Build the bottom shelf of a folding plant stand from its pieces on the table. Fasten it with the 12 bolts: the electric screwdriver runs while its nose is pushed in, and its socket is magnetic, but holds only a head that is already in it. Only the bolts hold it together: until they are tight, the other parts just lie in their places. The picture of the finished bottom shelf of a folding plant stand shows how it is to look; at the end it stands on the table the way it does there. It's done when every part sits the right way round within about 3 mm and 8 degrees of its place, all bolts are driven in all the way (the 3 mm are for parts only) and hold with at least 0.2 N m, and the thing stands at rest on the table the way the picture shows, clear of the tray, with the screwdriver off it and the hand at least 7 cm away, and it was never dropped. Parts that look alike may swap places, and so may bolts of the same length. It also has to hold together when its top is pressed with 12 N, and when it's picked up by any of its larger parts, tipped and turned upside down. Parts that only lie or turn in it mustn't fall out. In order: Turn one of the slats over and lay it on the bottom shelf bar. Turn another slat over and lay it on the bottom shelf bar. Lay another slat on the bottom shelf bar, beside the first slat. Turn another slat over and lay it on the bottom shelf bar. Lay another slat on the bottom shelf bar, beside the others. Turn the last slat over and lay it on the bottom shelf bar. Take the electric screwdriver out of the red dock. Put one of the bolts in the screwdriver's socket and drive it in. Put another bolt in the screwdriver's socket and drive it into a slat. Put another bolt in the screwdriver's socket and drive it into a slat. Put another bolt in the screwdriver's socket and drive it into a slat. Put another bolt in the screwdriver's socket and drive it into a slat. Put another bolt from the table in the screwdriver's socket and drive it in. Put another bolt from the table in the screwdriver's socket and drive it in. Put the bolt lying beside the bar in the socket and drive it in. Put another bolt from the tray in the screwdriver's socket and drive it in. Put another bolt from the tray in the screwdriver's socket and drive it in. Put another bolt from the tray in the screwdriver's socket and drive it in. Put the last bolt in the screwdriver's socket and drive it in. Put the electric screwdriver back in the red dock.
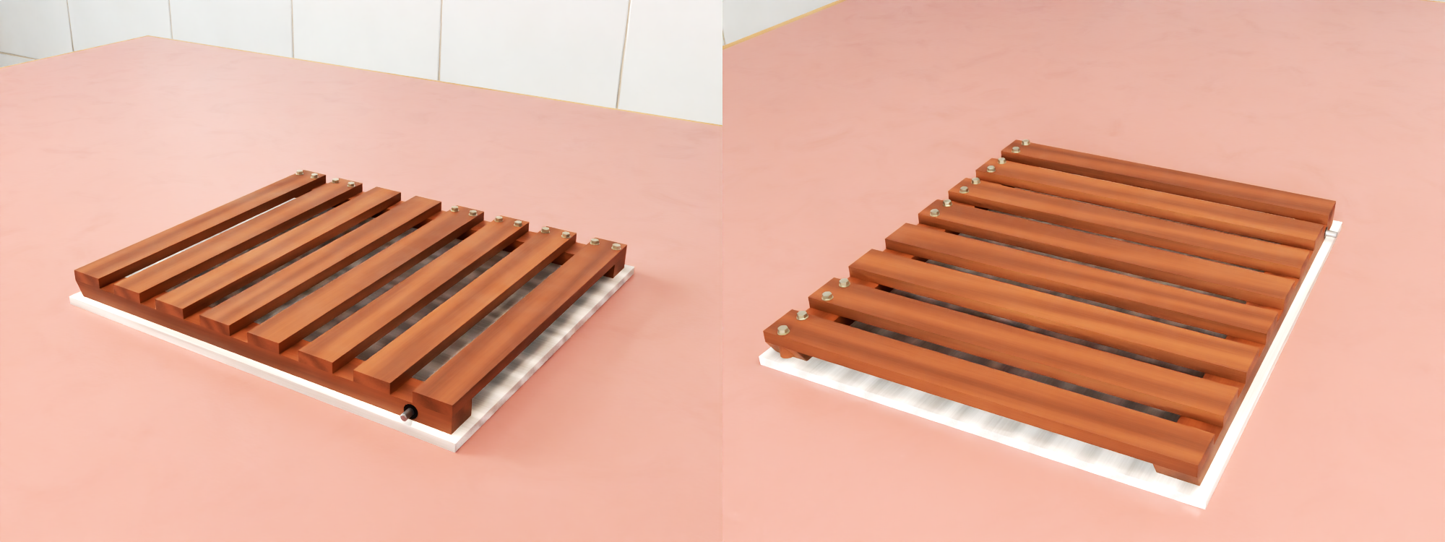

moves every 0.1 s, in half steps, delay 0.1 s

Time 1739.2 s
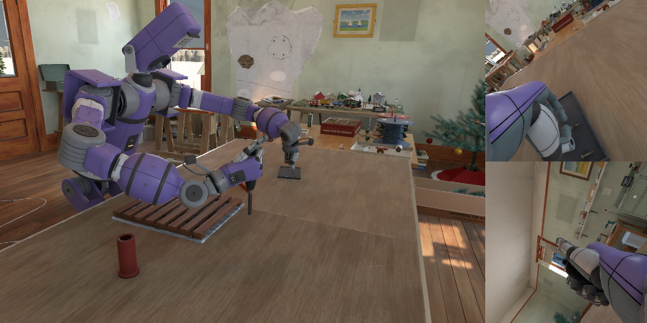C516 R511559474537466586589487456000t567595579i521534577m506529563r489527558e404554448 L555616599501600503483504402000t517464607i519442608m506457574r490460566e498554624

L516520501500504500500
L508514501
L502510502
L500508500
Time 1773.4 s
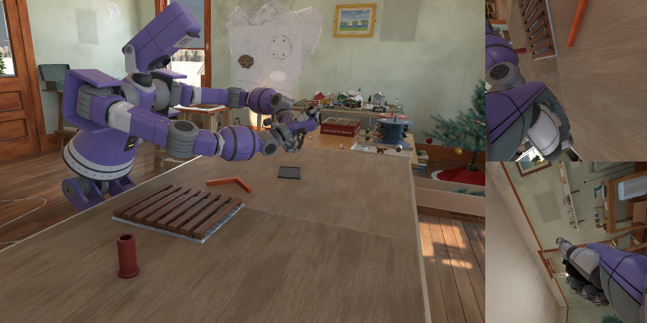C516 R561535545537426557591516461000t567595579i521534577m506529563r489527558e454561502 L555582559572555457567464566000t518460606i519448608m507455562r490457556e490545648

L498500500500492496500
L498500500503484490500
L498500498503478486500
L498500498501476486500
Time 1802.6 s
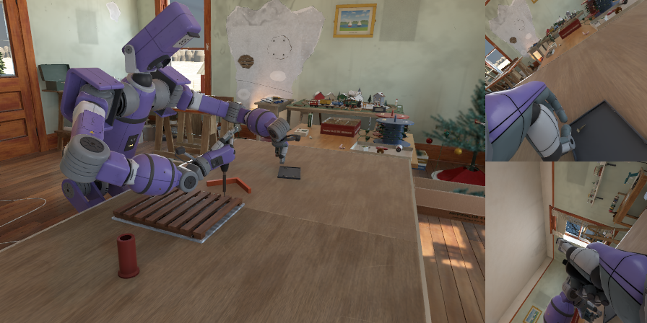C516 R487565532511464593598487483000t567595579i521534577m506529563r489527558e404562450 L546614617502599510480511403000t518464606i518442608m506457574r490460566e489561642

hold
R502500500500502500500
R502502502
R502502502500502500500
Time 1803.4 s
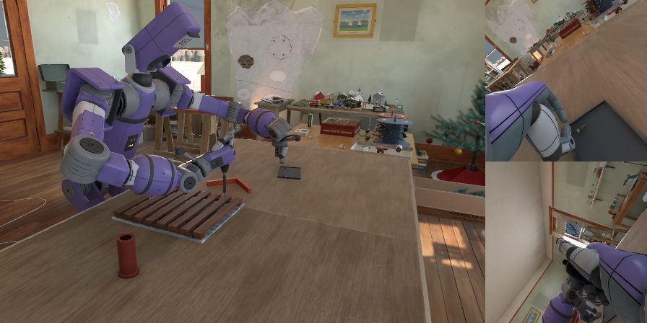C516 R487566531513464593597486482000t567595579i521534577m506529563r489527558e404563451 L546614617502599510480511403000t518464606i518442608m506457574r490460566e489561642

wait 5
R500500500
R500504500
R500508500
R498512500
R498512500
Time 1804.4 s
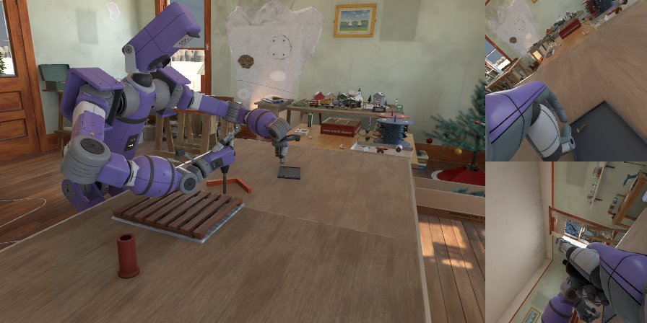C516 R487567531513464593597487481000t567595579i521534577m506529563r489527558e404563451 L546614617502599510480511403000t518464606i518442608m506457574r490460566e489561642

R500514500
R502516500
R502516500
R502516500
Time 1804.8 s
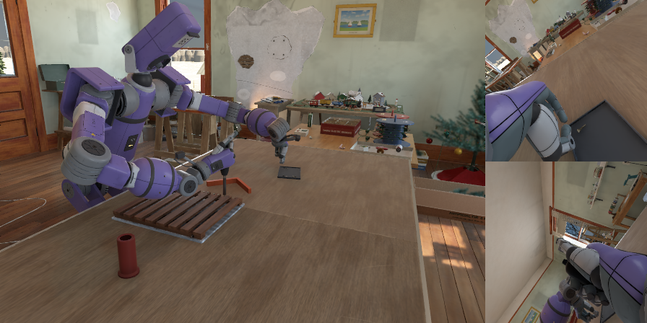C516 R487569532512465593597486482000t567595579i521535577m506529563r489527558e404564451 L546614617502599510480511403000t518464606i518442608m506457574r490460566e489561642

hold
hold
R500514498
hold
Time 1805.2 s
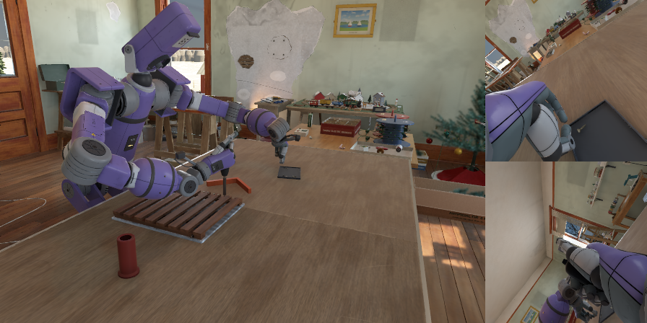C516 R487569532512466593597486482000t567595579i521535577m506529563r489527558e404564451 L546614618502599510480511403000t518464606i518442608m506457574r490460566e489561642

R500514498
hold
R502516498
hold
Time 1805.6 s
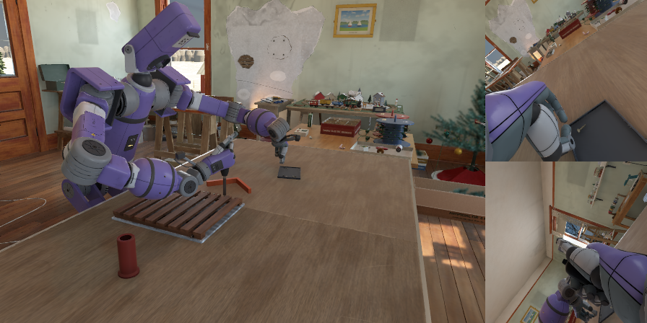C516 R487570532512466593597485482000t567595579i521535577m506529563r489527558e404564451 L546614618502599510480511403000t518464606i518442608m506457574r490460566e489561642

R500516498
hold
hold
hold
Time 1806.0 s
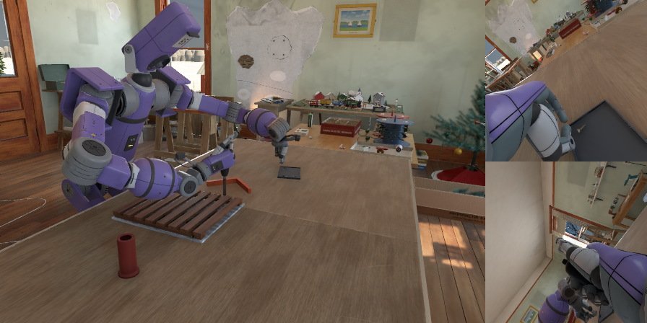C516 R487570532512466593597485482000t567595579i521535577m506529563r489527558e404564451 L546614618502599510480511403000t518464606i518442608m506457574r490460566e489561642

hold
R500514496
hold
hold
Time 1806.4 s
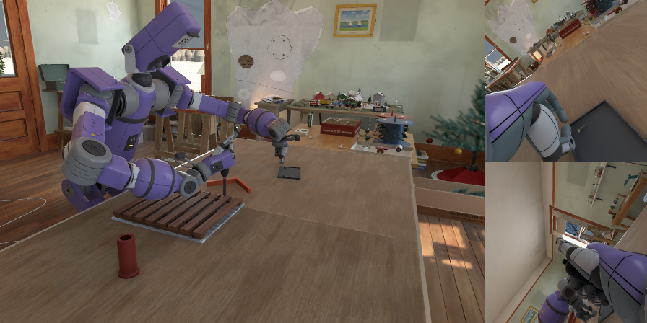C516 R487570532512466593597485482000t567595579i521535577m506529563r489527558e404564451 L546614618502599510480511403000t518464606i518442608m506457574r490460566e489561642

R500514498
Re506502500
Le502494502
hold
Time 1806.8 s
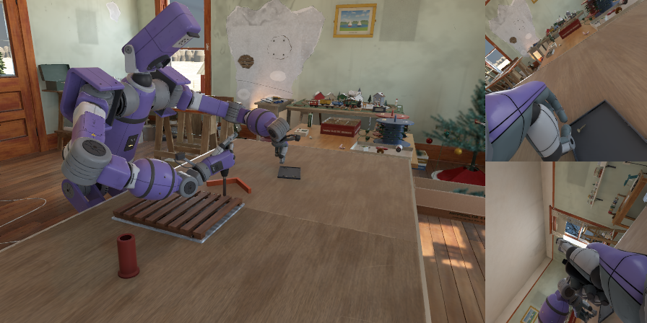C516 R487570532512466593597485482000t567595579i521535577m506529563r489527558e405564451 L546614618502599510480511403000t518464606i518442608m506457574r490460566e489562642

hold
hold
R500514498
hold
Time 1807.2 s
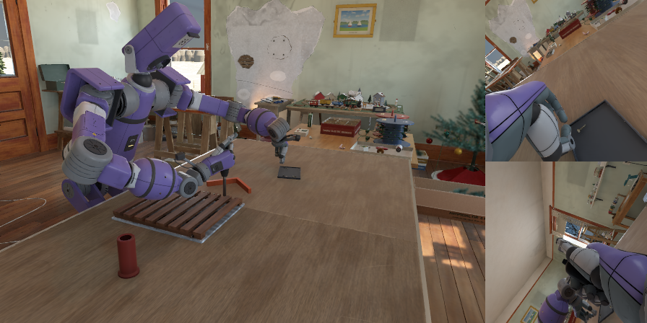C516 R487570532512466593597485482000t567595579i521535577m506529563r489527558e405564451 L546614618502599510480511403000t518464606i518442608m506457574r490460566e489561643

R500512498502500502500
hold
hold
R502512498
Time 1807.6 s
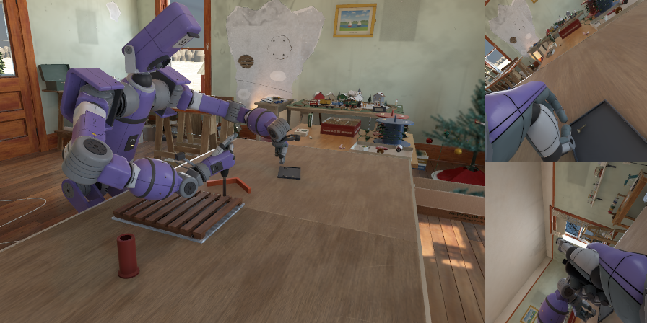C516 R487570532512466593597485482000t567595579i521535577m506529563r489527558e405564451 L546614618502599510480511403000t518464606i518442608m506457574r490460566e489561643

hold
R500512498
hold
hold
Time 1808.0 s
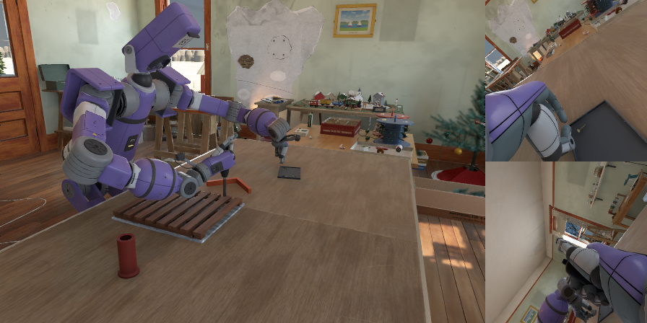C516 R487571532512466593597485482000t567595579i521535577m506529563r489527558e405564451 L546614618502599510480511403000t518464606i518442608m506457574r490460566e489561643

hold
hold
hold
hold
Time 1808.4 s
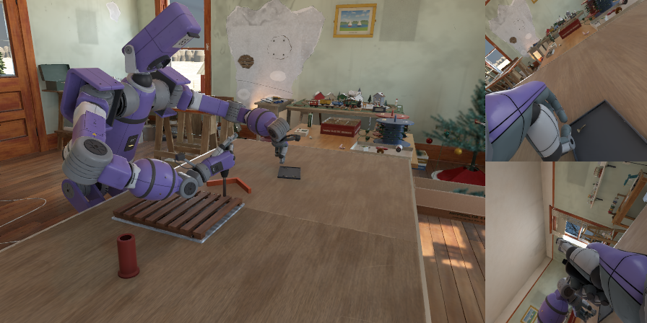C516 R487571532512466593597485482000t567595579i521535577m506529563r489527558e405564451 L546614618502599510480511403000t518464606i518442608m506457574r490460566e489561643

hold
Rm499501497
hold
hold
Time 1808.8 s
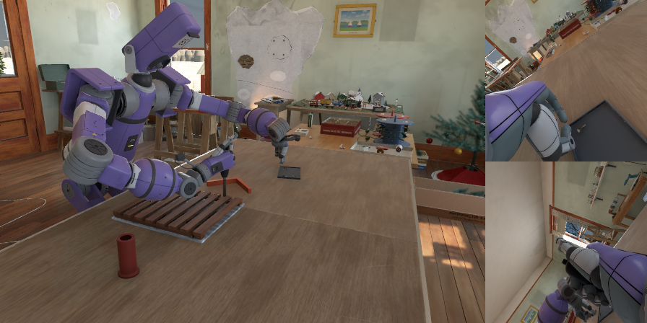C516 R487571532512466593597485482000t567595579i521535577m505529563r489527558e405564451 L546614618502599510480511403000t518464606i518442608m506457574r490460566e489561643

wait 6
R500506498502498502500
R500504498502496502500
R500500498502496502500
R500500498502496500500
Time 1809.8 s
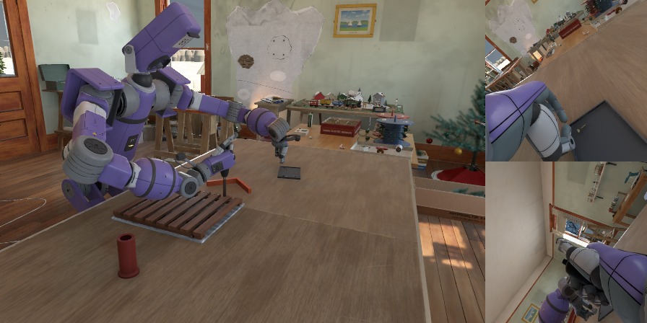C516 R487570532510466593598486484000t567595579i521535577m505529563r489527558e405563451 L546614618502599510480511403000t518464606i518442608m506457574r490460566e489561643

hold
R500504500
R500504500502500502500
hold
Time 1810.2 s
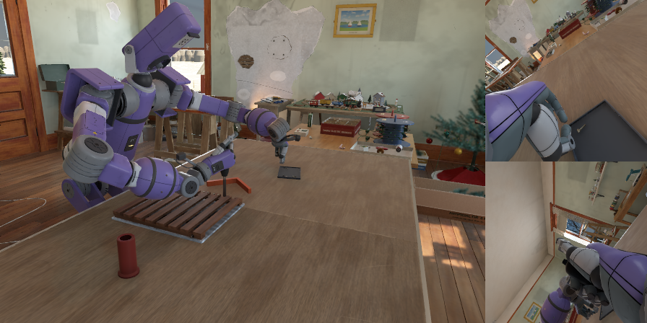C516 R486570532509465593598486485000t567595579i521535577m505529563r489527558e406563451 L546614617502599510480511403000t518464606i518442608m506457574r490460566e489561643

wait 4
R500502500
R500498500
R500494500
hold
L500500500
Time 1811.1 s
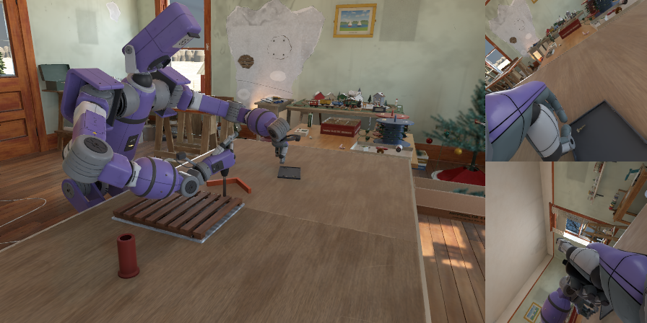C516 R487569532509465593598487485000t567595579i521534577m505529563r489527558e405563451 L546614617502599510480511403000t518464606i518442608m506457574r490460566e489561643

hold
hold
hold
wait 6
R500492500
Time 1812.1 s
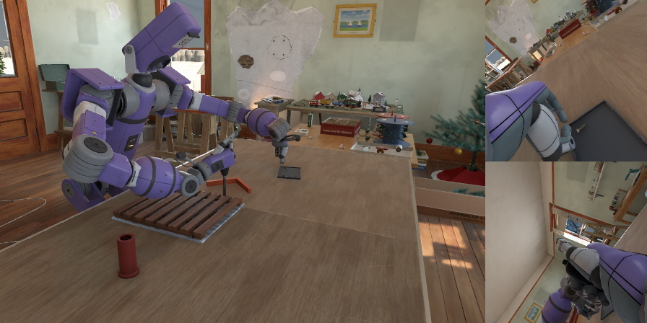C516 R486569532509465593598486485000t567595579i521534577m505529563r489527558e405563451 L546614617502599510480511403000t518464606i518442608m506457574r490460566e489561642

R498484500
R498468500
R500454500
R500454500
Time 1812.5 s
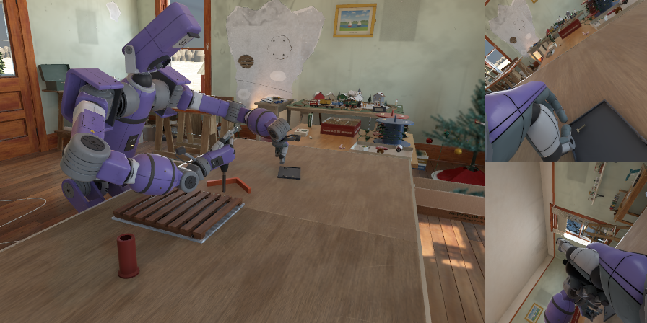C516 R486564532509464593598487485000t567595579i521534577m505529563r489527558e405561450 L546614617502599510480511403000t518464606i518442608m506457574r490460566e489561642

R500468500
R500482500
hold
R500498500
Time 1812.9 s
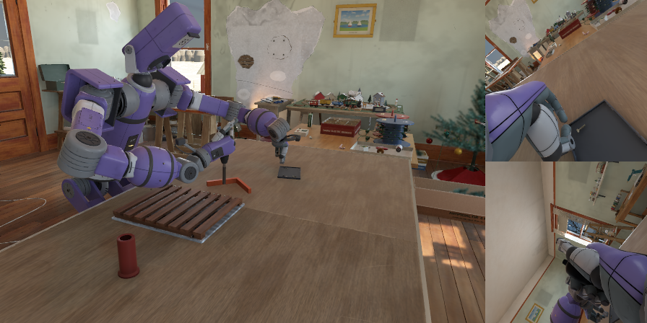C516 R486558532509464593598487485000t567595579i521534577m505529563r489527558e403559449 L546614617502599510480511403000t518464606i518442608m506457574r490460566e489561642

hold
hold
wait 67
L506506500500498500500
L514516499500494500500
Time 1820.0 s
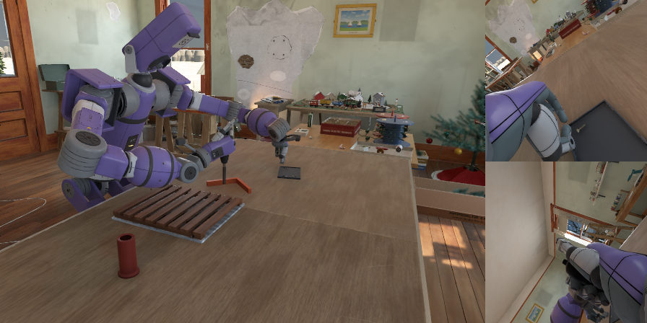C516 R486558532509464593598487485000t567595579i521534577m505529563r489527558e403559449 L546614617502599510481511402000t518464606i518442608m506457574r490460566e489561642

L518522497500492500500
L520524498500494500500
L514520497500496500500
L506516498
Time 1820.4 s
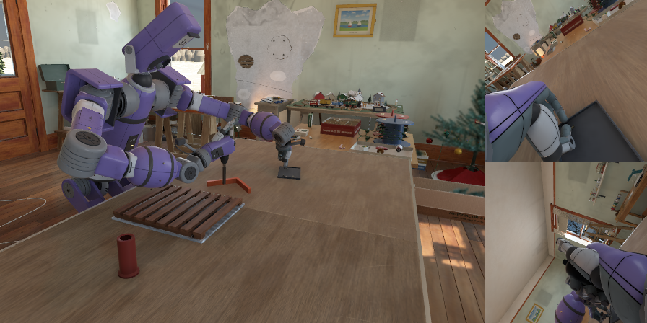C516 R486558532509464593598487485000t567595579i521534577m505529563r489527558e403559449 L550619617501599510485510402000t518464606i518442608m506457574r490460566e491563638

L500512500
L500508500
L500504498
hold
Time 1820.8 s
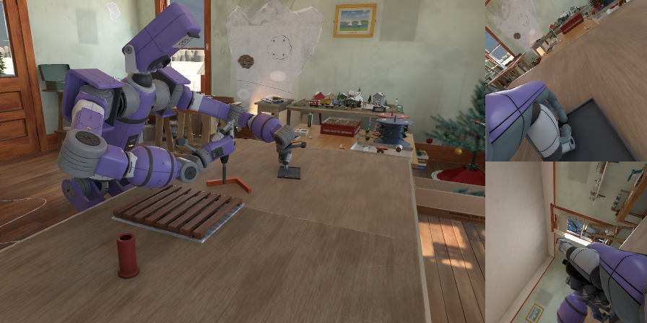C516 R486558532509464593598487485000t567595579i521534577m505529563r489527558e403559449 L550621617501599511486511402000t518464606i518442608m506457574r490460566e491564637

L500502500
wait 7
L500500500t500499500
Lt500495500i501504500
hold
Li501505500
Lt500497500i500504500
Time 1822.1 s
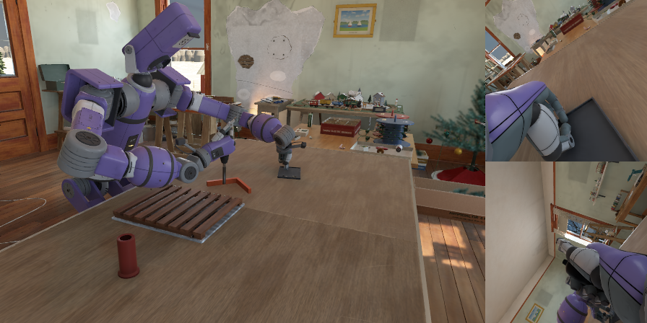C516 R486558532509464593598487485000t567595579i521534577m505529563r489527558e403559449 L550621617501599511486511402000t518461606i519444608m506457574r490460566e491564636

Lt500501500i500501500
Lt500498498i500502498m500500498r500500499
Lt501496497i501504497m500500497r500500497
Lt501495497i501504497m500500497
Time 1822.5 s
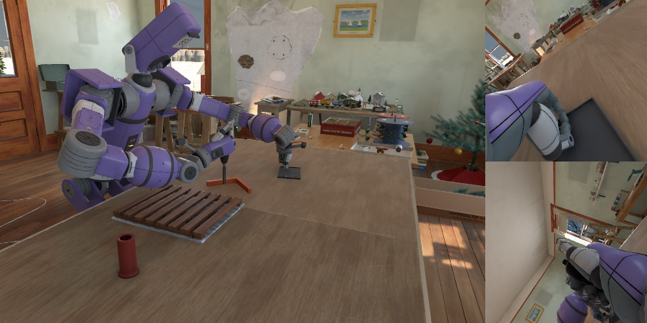C516 R486558532509464593598487485000t567595579i521534577m505529563r489527558e403559449 L550621617501599511486511402000t518460606i519447608m506457574r490460566e491564636

Lt501494497i501505497m500500497r500500497
Lm500500497r500500497
Lt500495497m500500497
Lm500500497r500500497
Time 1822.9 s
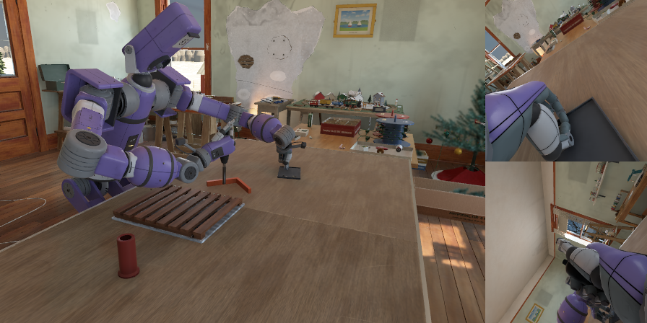C516 R486558532509464593598487485000t567595579i521534577m505529563r489527558e403559449 L550621617501599511486511402000t518459606i519447608m506457570r490460562e491564637

L498496500m500500497r500499497
L498492500m500500497
L500488500m500500497r500499498
L500482500m500500497r500499498
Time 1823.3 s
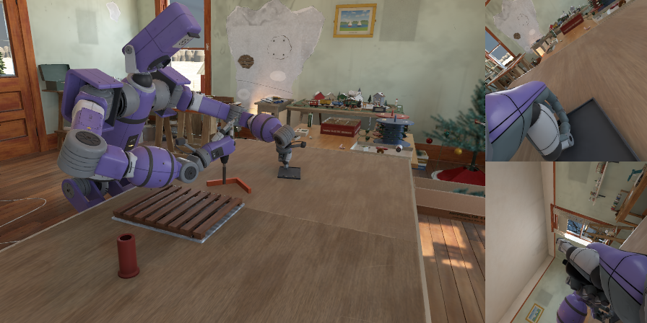C516 R486558532509464593598487485000t567595579i521534577m505529563r489527558e403559449 L550620617501599511486511402000t518459606i519447608m506456566r490459558e491564637

L500478500m500499498
L500478500r500499499
L500484500m500499499r500499499
hold
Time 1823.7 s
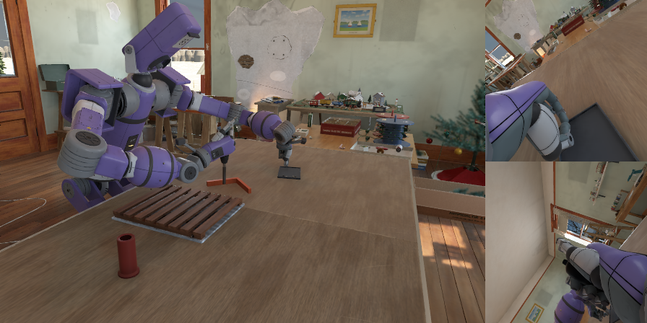C516 R486558532509464593598487485000t567595579i521534577m505529563r489527558e403559449 L550616617501599510486511402000t518459606i519447608m506456563r490458556e491562637

hold
L500500502500498500500
hold
hold
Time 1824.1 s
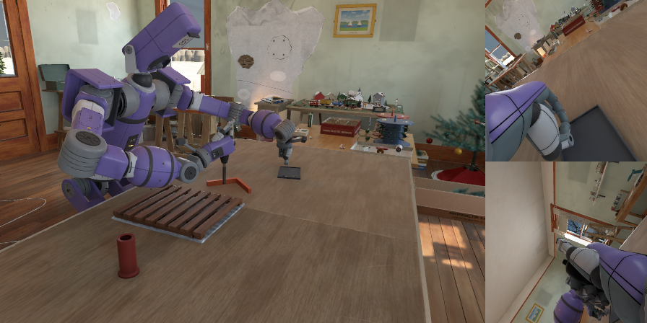C516 R486558532509464593598487485000t567595579i521534577m505529563r489527558e403559449 L550615617501599510486510401000t518459606i519447608m506455563r490457556e491562638

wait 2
Lt501490494i502509494m500500501r500500501
Lt502485491i503514491
Li503514490
Lt502485490i503515490
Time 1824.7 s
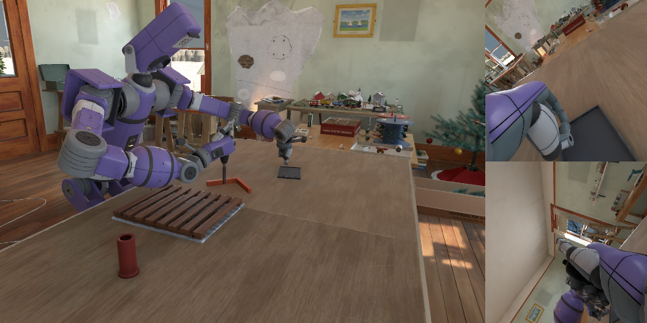C516 R486558532509464593598487485000t567595579i521534577m505529563r489527558e403559449 L550615617501599510486510401000t518459606i519447608m506455563r490457556e491562638

Lm500500499r500500499
hold
hold
hold
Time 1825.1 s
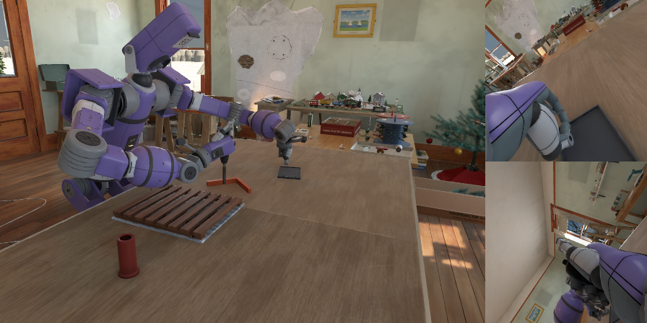C516 R486558532509464593598487485000t567595579i521534577m505529563r489527558e403559449 L550615617501599510486510401000t518459606i519447608m506455563r490457555e491562638

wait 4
L500496500
L500484498
L498470498500504500500e503476508
L498464496500516500500
L499464492500528500500
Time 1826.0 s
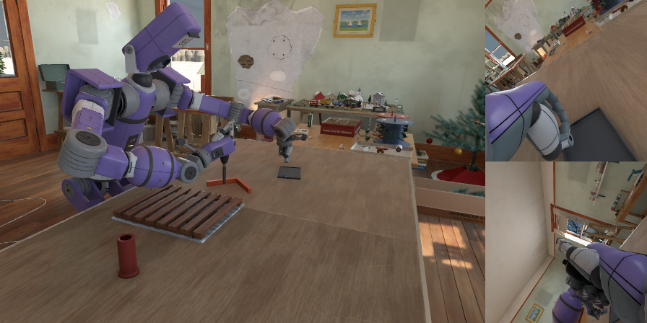C516 R486558532509464593598487485000t567595579i521534577m505529563r489527558e403559449 L550612617501599511485511402000t518459606i519447608m506455563r490457555e492560638

L497478488500534500500
L497486488500536500500
L497490488500538500500
L497488488500538500500
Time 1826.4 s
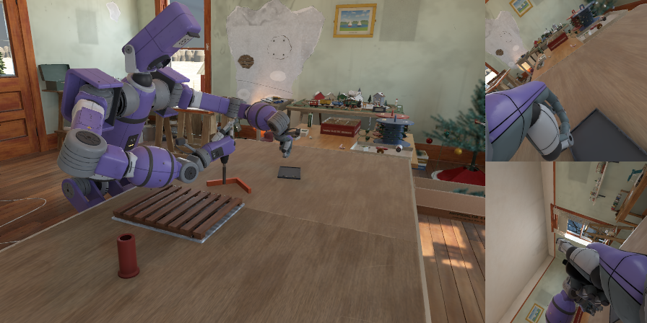C516 R486558532509464593598487485000t567595579i521534577m505529563r489527558e403558449 L550606614504599510463511408000t518459606i519447608m506455563r490457555e490556644

L497488490500538500500
L497490490498538500500
L497492490498538500500e486482531
L497490490500538500500
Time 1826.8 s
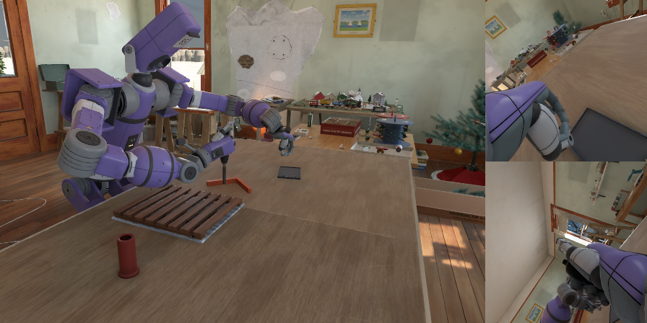C516 R486558532509464593598487485000t567595579i521534577m505529563r489527558e403558449 L549604612507599508438511422000t518459606i519447608m506455563r490457555e487554650

L497488488500538500500
L497488488500536500500
L497490488500538500500
L497490488498538500500
